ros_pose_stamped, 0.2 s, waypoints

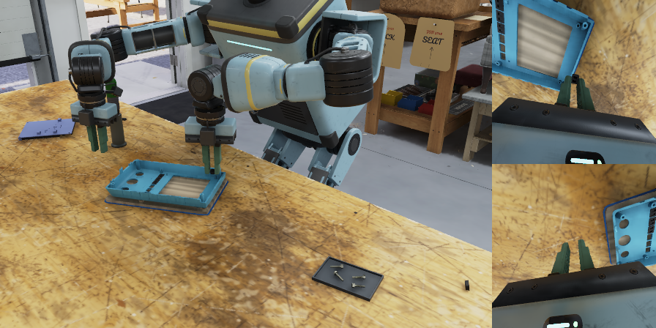R 557 -184 80, 1 0 -100, -44 90 -1, 17. L 444 147 91, 0 0 -100, -62 79 0, 12. Base. Camera 1108 933 597, -63 -64 -44, -71 71 -1
right_pose: {position: {x: 0.5566, y: -0.1844, z: 0.0796}, orientation: {x: -0.224, y: 0.974, z: -0.003, w: 0.003}}
right_gripper: {position: 0.0174}
left_pose: {position: {x: 0.4444, y: 0.1466, z: 0.0909}, orientation: {x: -0.325, y: 0.946, z: 0.000, w: 0.000}}
left_gripper: {position: 0.0123}
base: {forward: 0.0000, left: 0.0000, turn_left: 0.000}

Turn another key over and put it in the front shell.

right_pose: {position: {x: 0.5631, y: -0.2346, z: 0.0846}, orientation: {x: -0.160, y: 0.987, z: -0.003, w: 0.002}}
right_gripper: {position: 0.0224}
left_pose: {position: {x: 0.4558, y: 0.1311, z: 0.0909}, orientation: {x: -0.477, y: 0.879, z: 0.000, w: 0.000}}
left_gripper: {position: 0.0000}
base: {forward: 0.0000, left: 0.0001, turn_left: 0.000}
